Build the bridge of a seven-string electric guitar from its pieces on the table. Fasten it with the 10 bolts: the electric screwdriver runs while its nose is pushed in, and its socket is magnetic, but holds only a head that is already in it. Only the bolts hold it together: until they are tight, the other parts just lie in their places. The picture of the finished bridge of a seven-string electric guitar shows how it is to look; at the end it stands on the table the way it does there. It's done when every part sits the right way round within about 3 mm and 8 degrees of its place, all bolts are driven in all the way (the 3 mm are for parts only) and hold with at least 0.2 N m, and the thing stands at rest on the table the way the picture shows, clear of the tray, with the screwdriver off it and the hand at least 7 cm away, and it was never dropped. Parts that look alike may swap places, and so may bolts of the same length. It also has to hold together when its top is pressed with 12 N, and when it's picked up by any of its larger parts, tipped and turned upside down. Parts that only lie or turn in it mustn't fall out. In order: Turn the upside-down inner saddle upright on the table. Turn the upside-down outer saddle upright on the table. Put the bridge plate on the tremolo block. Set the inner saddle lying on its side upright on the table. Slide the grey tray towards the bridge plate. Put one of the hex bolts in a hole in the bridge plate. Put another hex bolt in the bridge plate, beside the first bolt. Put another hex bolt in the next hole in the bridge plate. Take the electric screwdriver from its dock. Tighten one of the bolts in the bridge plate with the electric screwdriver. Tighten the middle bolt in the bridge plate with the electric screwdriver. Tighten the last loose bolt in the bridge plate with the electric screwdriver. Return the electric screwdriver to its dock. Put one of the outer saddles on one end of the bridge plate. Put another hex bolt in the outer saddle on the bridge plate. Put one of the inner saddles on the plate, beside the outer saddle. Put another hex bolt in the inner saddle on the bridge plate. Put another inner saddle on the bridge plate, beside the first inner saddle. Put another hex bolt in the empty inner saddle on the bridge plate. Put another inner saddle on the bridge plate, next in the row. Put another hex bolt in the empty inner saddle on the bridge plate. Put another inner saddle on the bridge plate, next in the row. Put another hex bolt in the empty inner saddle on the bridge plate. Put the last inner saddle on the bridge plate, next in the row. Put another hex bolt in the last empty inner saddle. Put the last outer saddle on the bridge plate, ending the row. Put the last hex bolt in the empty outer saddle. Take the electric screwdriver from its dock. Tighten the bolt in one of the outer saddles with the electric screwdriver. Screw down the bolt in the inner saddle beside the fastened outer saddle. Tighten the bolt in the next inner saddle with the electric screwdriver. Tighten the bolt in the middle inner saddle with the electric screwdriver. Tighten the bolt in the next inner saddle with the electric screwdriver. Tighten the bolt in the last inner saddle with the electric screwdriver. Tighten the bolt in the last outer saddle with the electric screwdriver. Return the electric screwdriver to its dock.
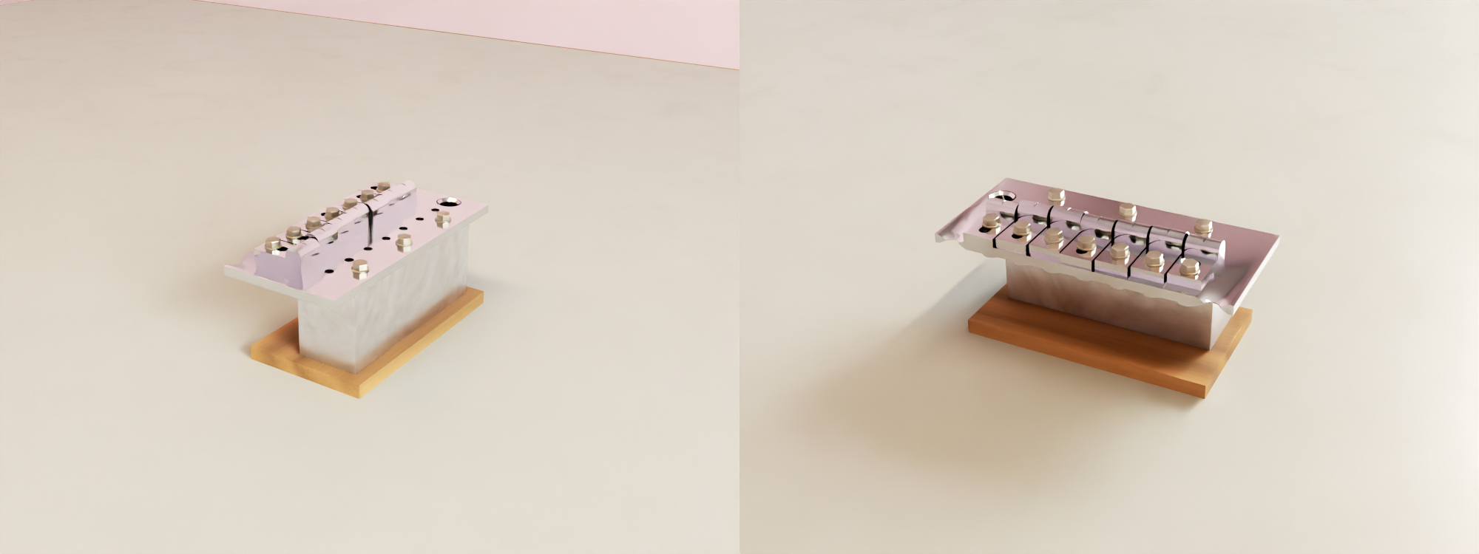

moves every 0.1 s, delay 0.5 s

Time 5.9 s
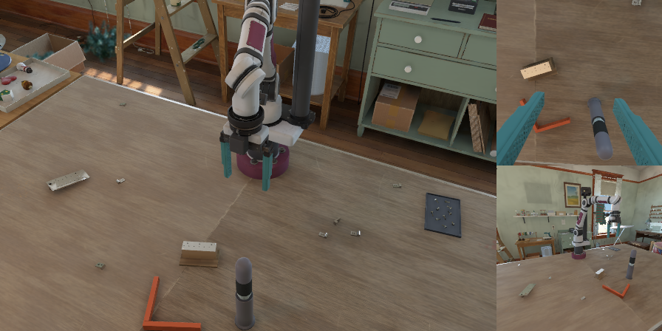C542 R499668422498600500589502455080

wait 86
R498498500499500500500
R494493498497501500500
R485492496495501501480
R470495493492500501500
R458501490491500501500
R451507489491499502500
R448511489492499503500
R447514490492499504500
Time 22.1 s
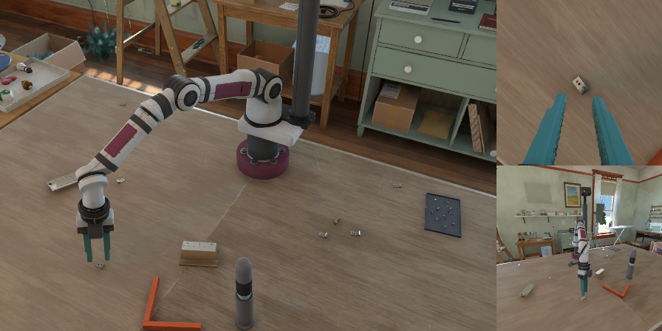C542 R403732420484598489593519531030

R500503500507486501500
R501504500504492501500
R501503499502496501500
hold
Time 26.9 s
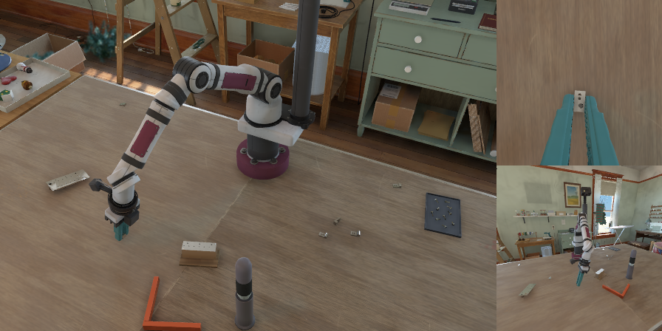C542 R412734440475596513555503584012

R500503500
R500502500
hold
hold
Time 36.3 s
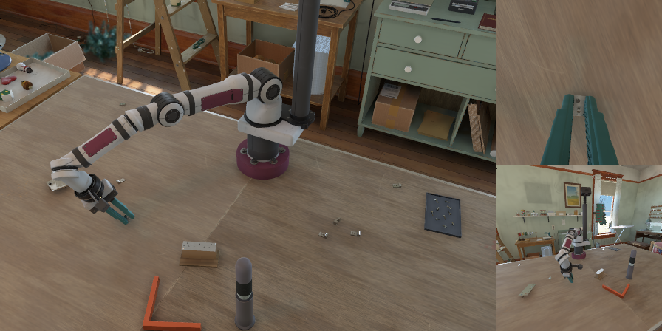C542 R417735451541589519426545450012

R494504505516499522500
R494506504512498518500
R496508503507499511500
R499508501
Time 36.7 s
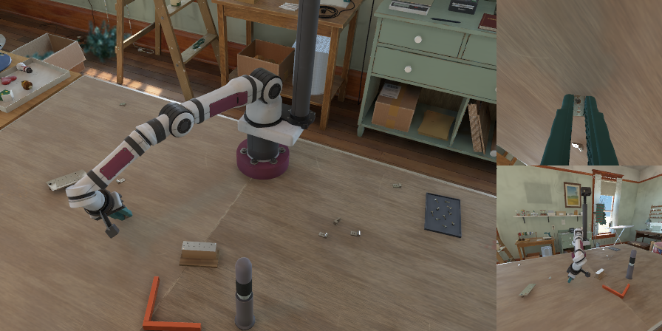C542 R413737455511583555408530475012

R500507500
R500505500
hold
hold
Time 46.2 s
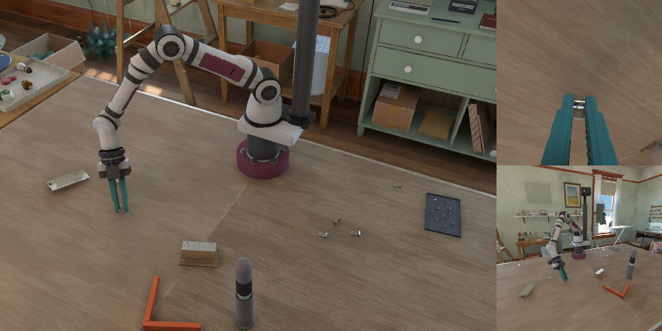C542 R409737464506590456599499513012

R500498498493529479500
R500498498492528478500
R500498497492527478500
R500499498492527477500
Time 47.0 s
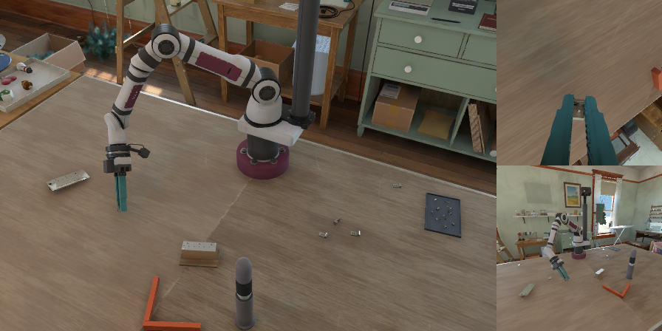C542 R412734461504573431554440441012

R500500499491525475500
R500501499491525474500
R499501499491524475500
R499501499490524475500
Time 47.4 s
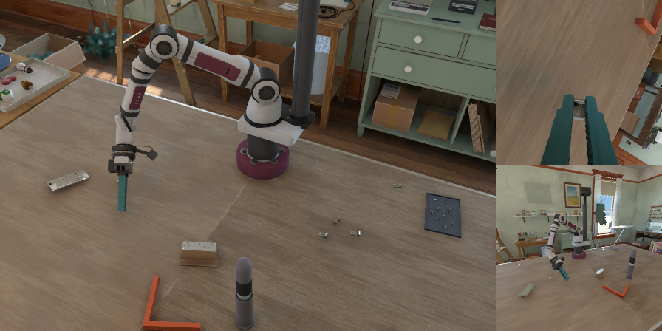C542 R413732459498563422503422437012

R500501500490524474500
R499501500490524474500
R499502499490523475500
R499503500489523475500
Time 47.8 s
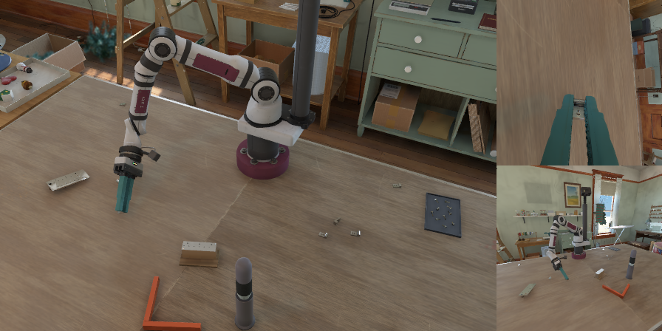C542 R412732457490554416452424456012

R499504501489523475500
R499504501489523475500
R499506500490521478500
R499508500492517482500
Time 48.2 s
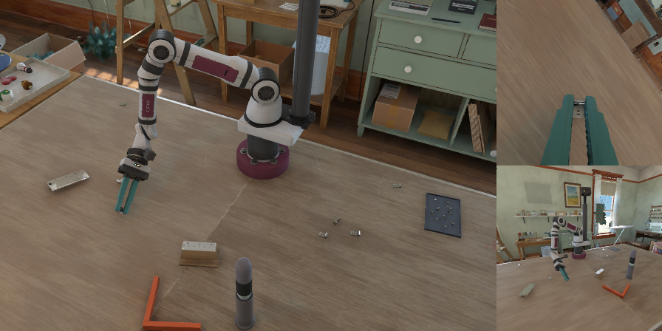C542 R411731457479547414416446491012

R499510500494512486500
R499510500497506493500
R500509500
R500506500
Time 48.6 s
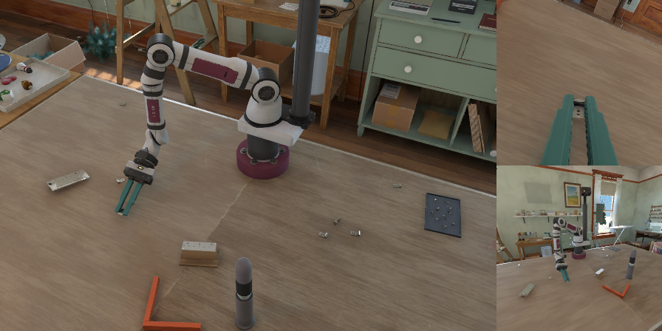C542 R409732457466543416406482529012

hold
R500501501
hold
hold
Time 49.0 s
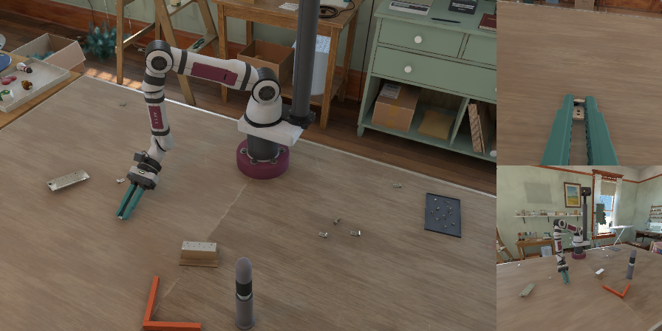C542 R408736457461542418410500543012

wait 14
R500501500501500499515
R500501500501500499509
hold
hold
hold
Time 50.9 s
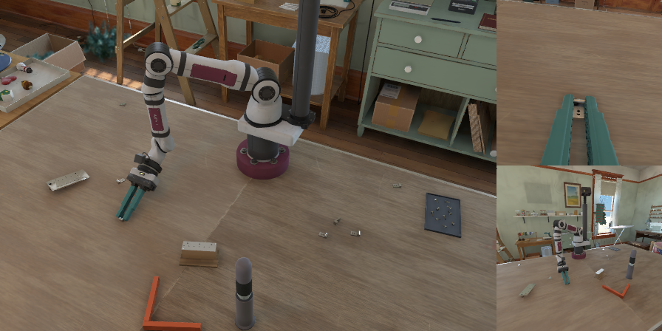C542 R408738457461542418410500543012

hold
R502499501500500500500
R502493503
R501483505501499502500
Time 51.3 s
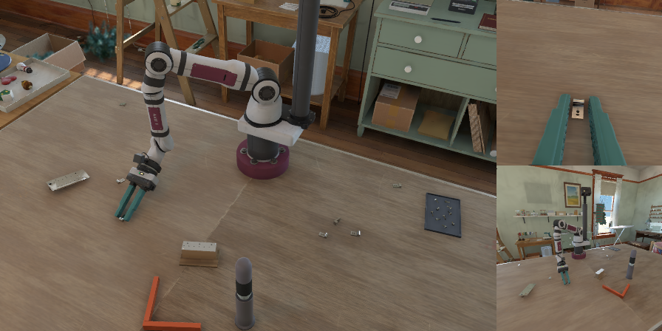C542 R408738458461543418410500543021

R500472507502497506500
R499469509505492512539
R497476511510485518500
R495484513514481523500
R495490513515479524500
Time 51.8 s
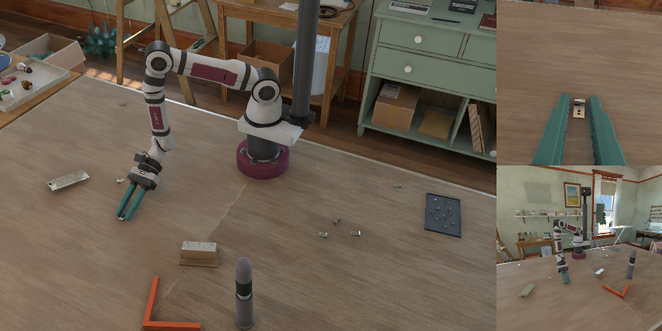C542 R408736458461543418410500543021

R495493513515478524500
R495496514516478523500
R496497515516478523500
R497499515516478523500
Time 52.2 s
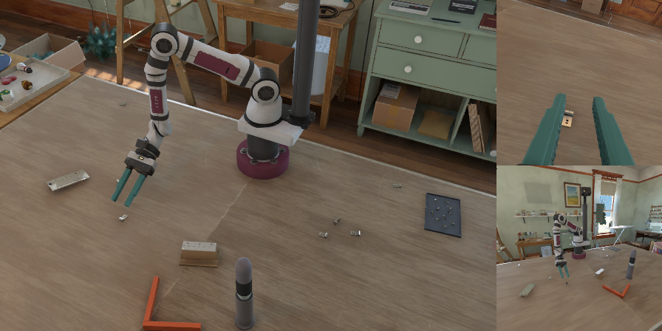C542 R409726461462543418407486535031

R497500514516478522500
R496499513516477522500
R496499513516477521500
R496501513516477521500
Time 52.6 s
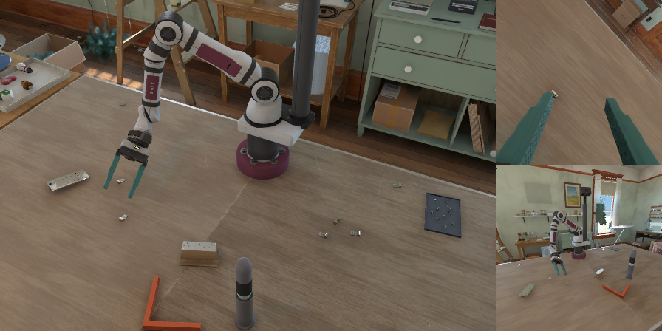C542 R408722468473552419416446493060

R497501513516477520500
R497501512517476519500
R496501512517475519500
R497502513516475519500
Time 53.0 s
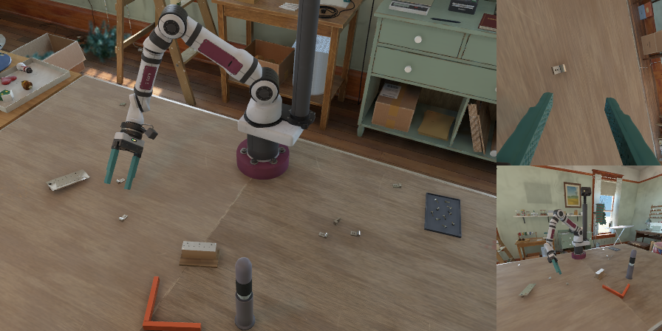C542 R407723473479562424443429459060

R497503514516474518500
R496504514517474517500
R496505514517474516500
R497506515516473515500
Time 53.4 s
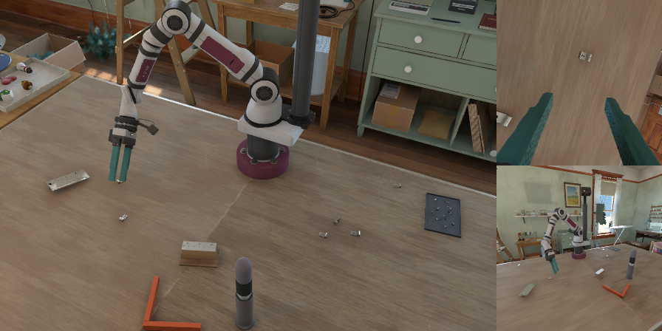C542 R406724480484575436491434425060

R496507515516473514500
R495509515516473513500
R495511514514475511500
R497512513512479508500
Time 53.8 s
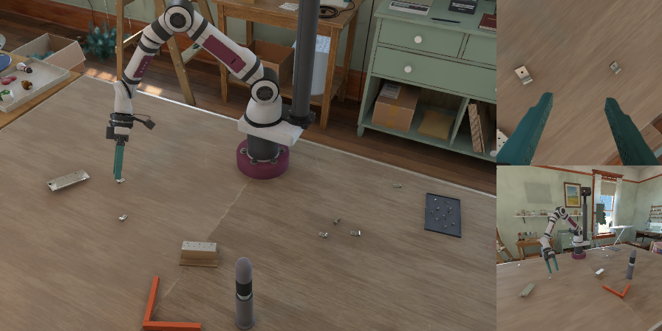C542 R404726487484585449538458418060

R498513510509485505500
R499512507505492502500
R500510504
R500505502501500500500
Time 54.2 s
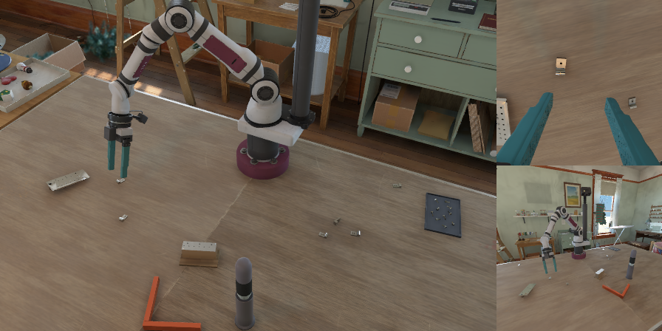C542 R402728494483591462572485432060

R500501500
hold
hold
hold
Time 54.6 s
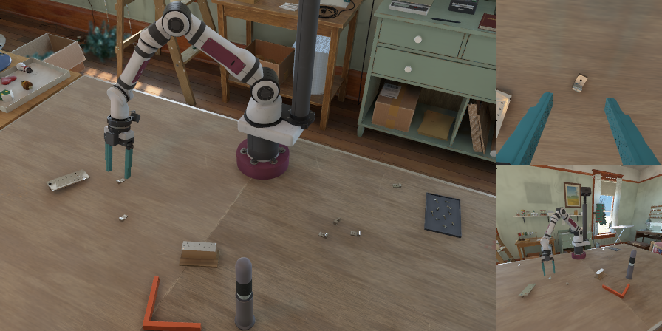C542 R400734500483594472589502454060

hold
hold
hold
hold
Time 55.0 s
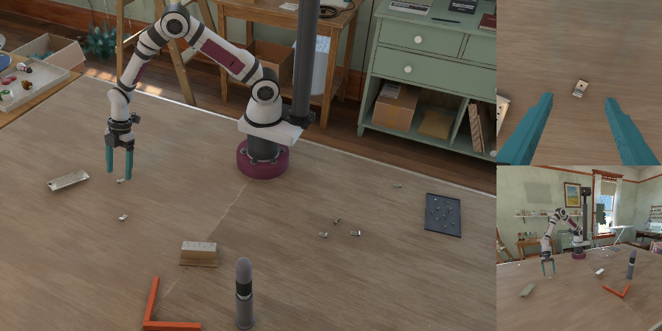C542 R400735500483595473589503455060

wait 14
R499496502
R497490505500502501500
R493486514500506502500
R487484526500512501500
R483484538499517500500
R483487546499521498500
R484490551500523498500
R484494553501524498500
R484497553501524498500
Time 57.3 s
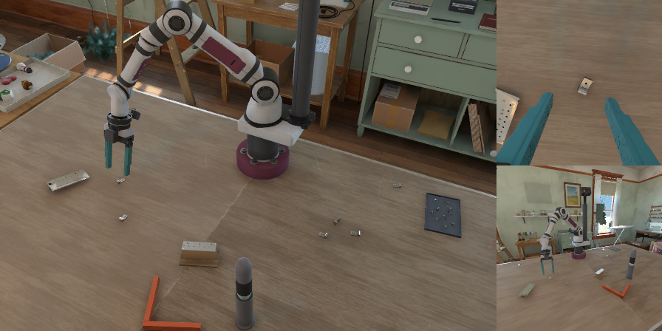C542 R399732503481595474587504451060

R485499552501524498500
R487500551501524499500
R489502552501524499500
R490503552501523499500
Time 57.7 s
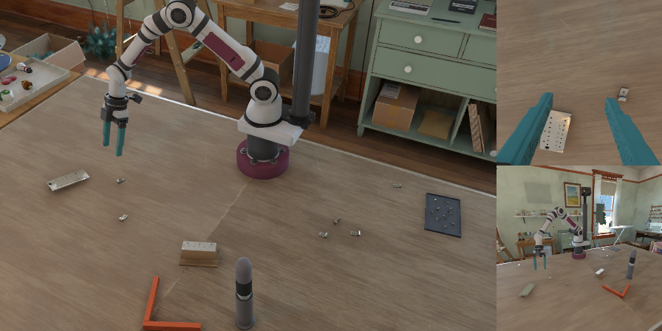C542 R393726522475595479569502428060

R490503553501523499500
R491504554501523500500
R491504554502523500500
R493505554502523501500
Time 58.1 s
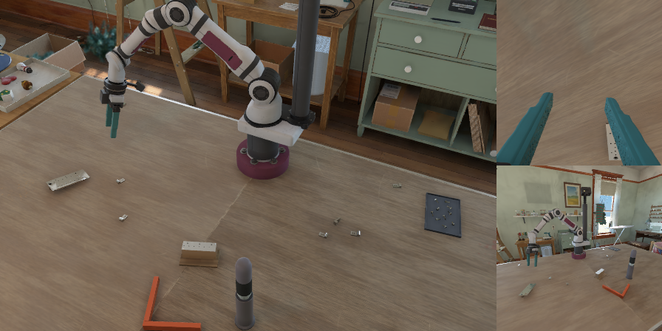C542 R387725543472595488540500408060

R496506554502522501500
R498508552502521501500
R498509550503520502500
R498511543503517502500
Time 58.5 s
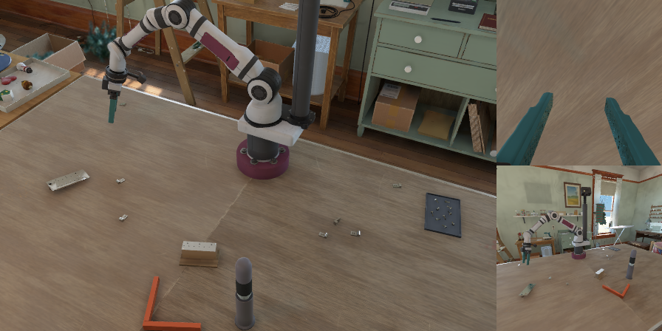C542 R384726565471596498507499400060

R499513534502513502500
R500513524501508501500
R499512513501504500500
R498508505
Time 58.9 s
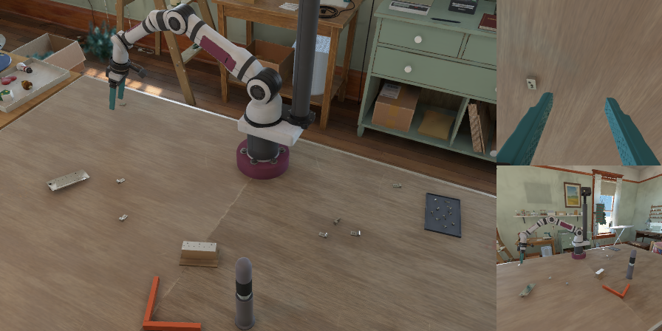C542 R382728587472596508474501403060

hold
R500501500
hold
R500500500
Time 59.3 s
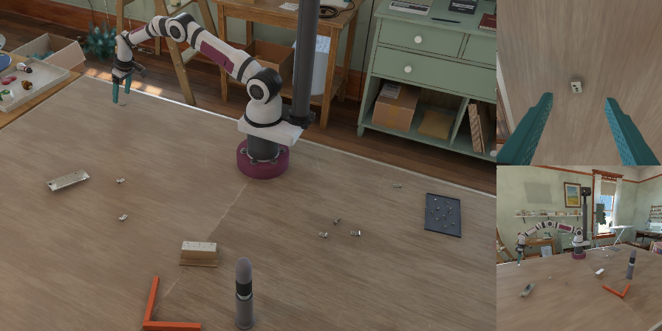C542 R382733602473595515456502410060

hold
hold
hold
hold
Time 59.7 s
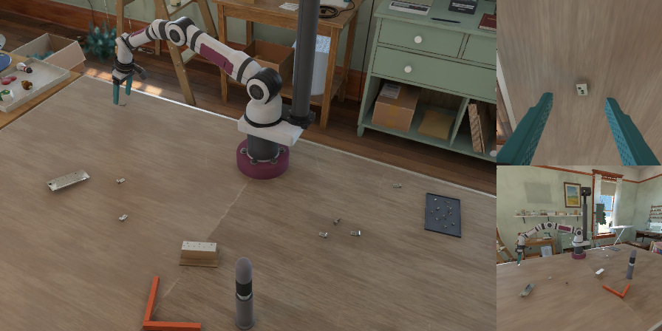C542 R381735603473595516455503411060

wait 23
R500498500500497500500
R501496499500494499469
R502497498499490497500
R502499498499487497500
R502501499499490498500
R501501499499494498500
R501501499
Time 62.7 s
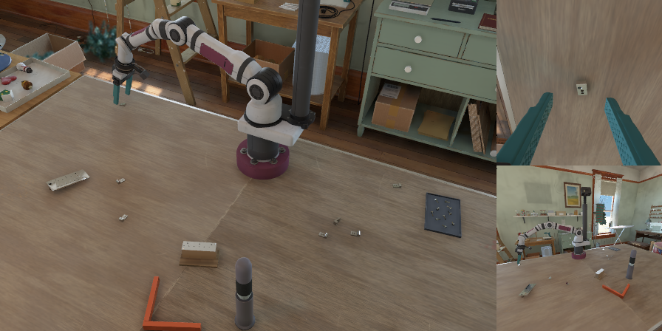C542 R381735603473595516457503410060

R500500500500499500500
R500500500
hold
hold
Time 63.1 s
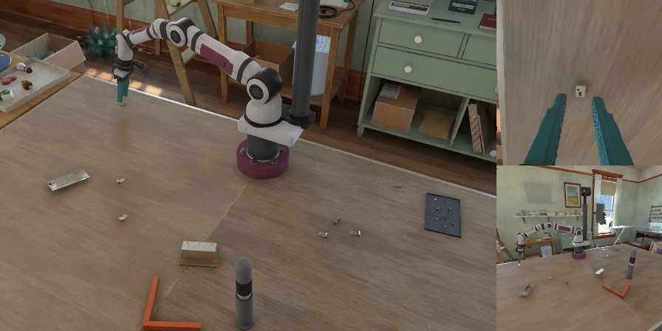C542 R382734603474596511471503404029

hold
hold
hold
hold
hold
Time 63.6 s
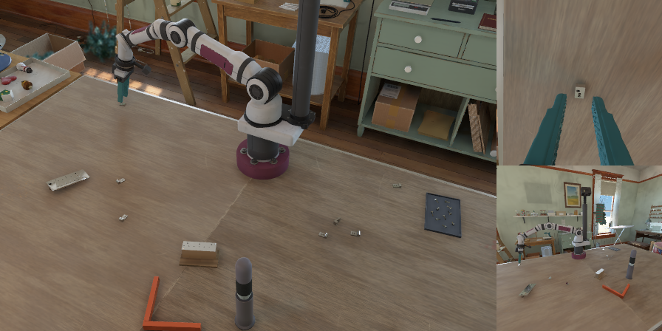C542 R383735603475596510473503404029

hold
R499503500
R499506500
R499510500
R499512500
R498512500
R499511500
R499508501
R499504501
R500502500
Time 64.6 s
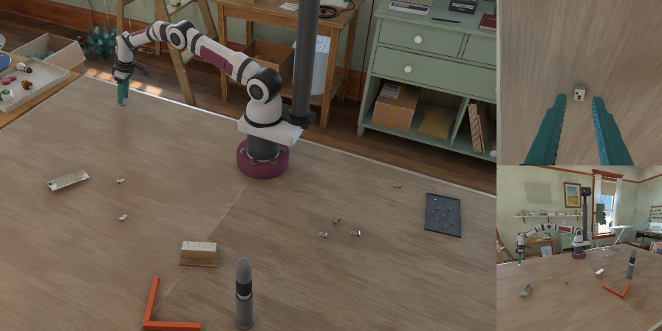C542 R382737603475596510473503404029

R500501500500500500481
hold
hold
hold
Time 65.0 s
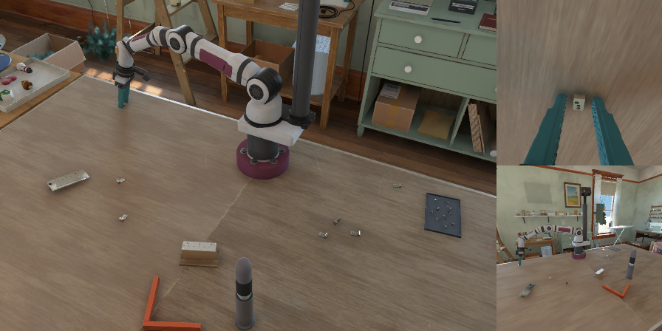C542 R382742603475596510473503404029

hold
hold
R500501500500500500497
hold
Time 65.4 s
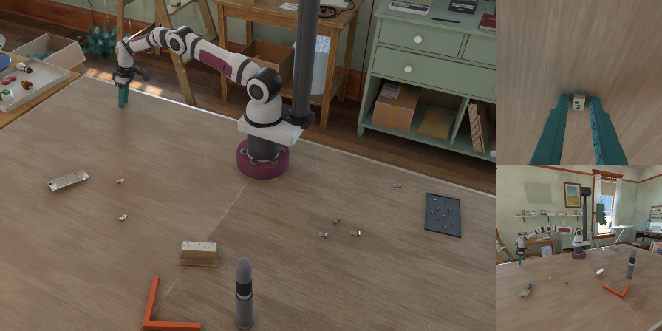C542 R382742603475596509473502404015

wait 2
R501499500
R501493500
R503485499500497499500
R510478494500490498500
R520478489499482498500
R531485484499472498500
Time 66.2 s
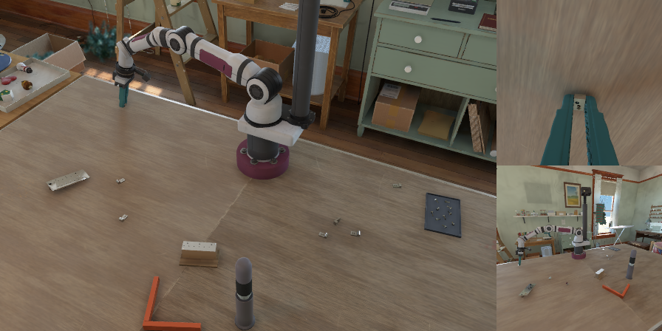C542 R382742603475596509473502404012

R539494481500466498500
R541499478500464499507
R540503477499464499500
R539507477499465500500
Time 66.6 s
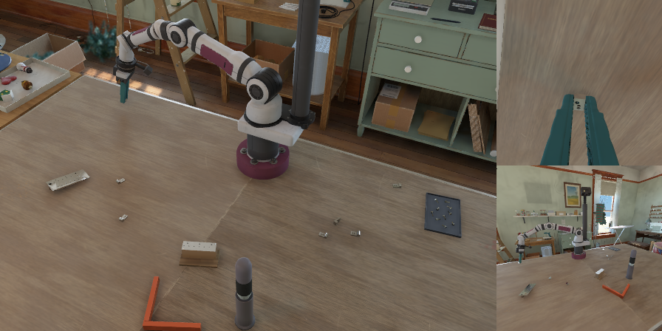C542 R385735602475597507483503401012

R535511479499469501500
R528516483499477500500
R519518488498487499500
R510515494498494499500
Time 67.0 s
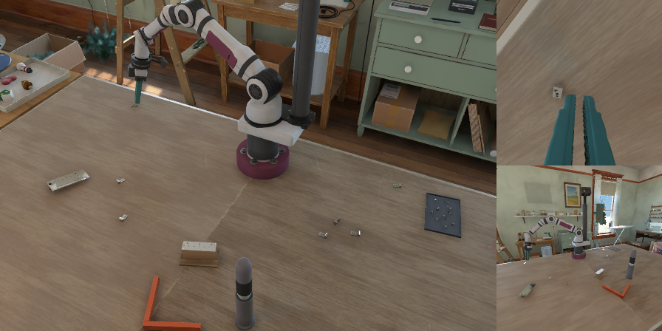C542 R401732594475597496532504405009

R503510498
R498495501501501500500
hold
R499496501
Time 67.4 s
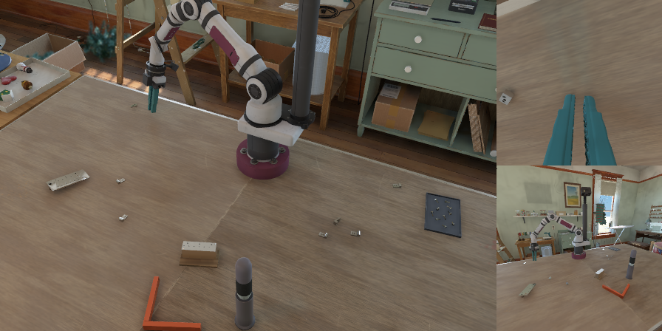C542 R413738587478596486566504425010

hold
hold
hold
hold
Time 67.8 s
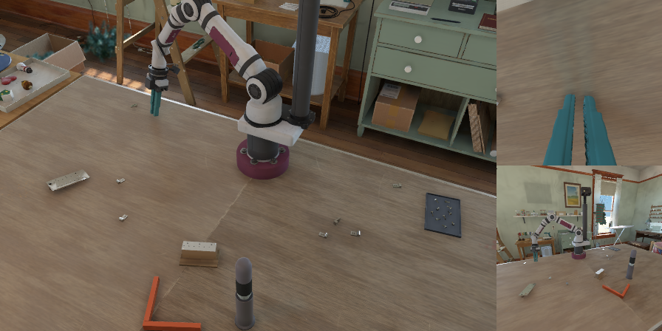C542 R414739587478596485567504426010

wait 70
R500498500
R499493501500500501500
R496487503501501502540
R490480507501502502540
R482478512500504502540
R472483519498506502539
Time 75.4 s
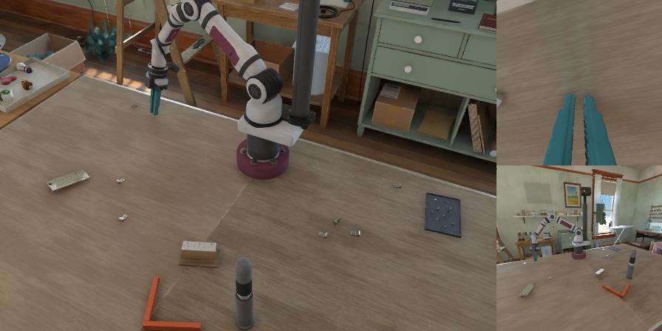C542 R414739587478596485567504426010

R467491524497508501500
R467500525497508501500
R471507522498507501500
R479513517498505501500
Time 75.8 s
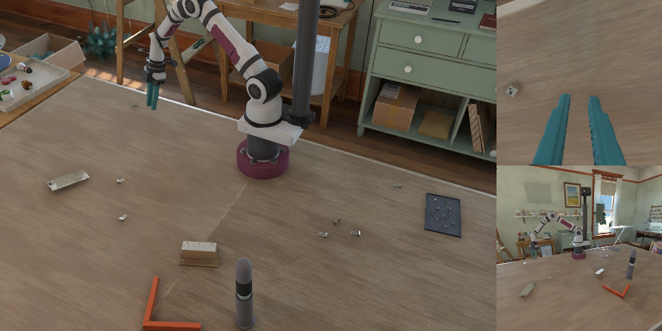C542 R411732589476596486566506425028

R488515511499503501500
R494513506
R497508502
R499504501
